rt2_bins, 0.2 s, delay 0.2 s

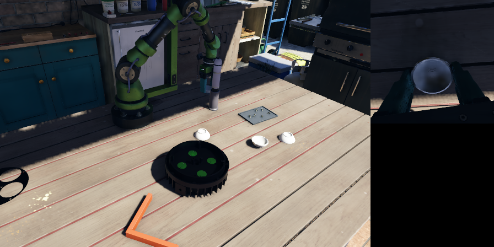R 4 407 36, 0 0 -100, -11 99 0, 59. Camera 861 -393 590, -66 51 -55, 59 80 4

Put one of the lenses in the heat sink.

0 151 150 136 126 128 137 112
